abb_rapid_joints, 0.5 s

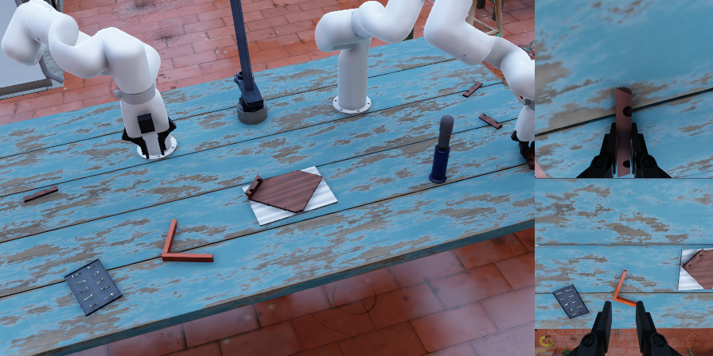R joints 73 -56 -52 135 -40 88 -141, 391 -330 260, 0 0 -100, 0 100 0, 31. L joints 6 52 -57 101 52 57 92, 494 697 36, 0 0 -100, -28 -96 0, 15. Camera 1536 -289 1113, -73 15 -67, 27 96 -7
T_ROB_R: MoveAbsJ [72.6,-55.7,-51.6,135.1,-40.3,87.7,-141.0], vmax, fine, tool0;
T_ROB_R: g_MoveTo 30.6;
T_ROB_L: MoveAbsJ [6.3,52.1,-57.1,100.8,51.6,57.5,92.2], vmax, fine, tool0;
T_ROB_L: g_MoveTo 15.1;

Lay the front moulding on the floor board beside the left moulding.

T_ROB_L: MoveAbsJ [12.5,44.0,-62.3,104.3,44.5,60.5,89.0], vmax, fine, tool0;
T_ROB_L: g_MoveTo 0.0;
